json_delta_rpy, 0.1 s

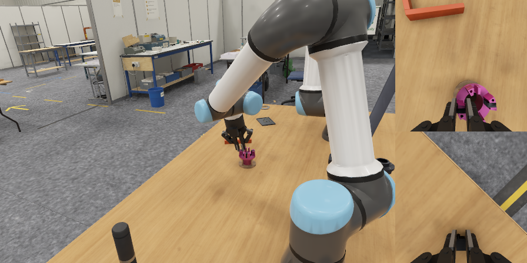R 216 -786 26, 0 0 -100, -73 -68 0, 13. L 409 -16 87, -9 -23 -97, -97 -18 13, 14. Camera 34 938 586, 48 -79 -38, -87 -49 -8

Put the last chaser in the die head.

{"right": {"position": {"x": 1.5, "y": 1.3, "z": 3.0}, "grip": 0.09}, "left": {"position": {"x": -0.3, "y": 0.4, "z": 0.0}, "rotation": {"roll": 0.1, "pitch": -0.1, "yaw": 0.0}, "grip": 0.34}}
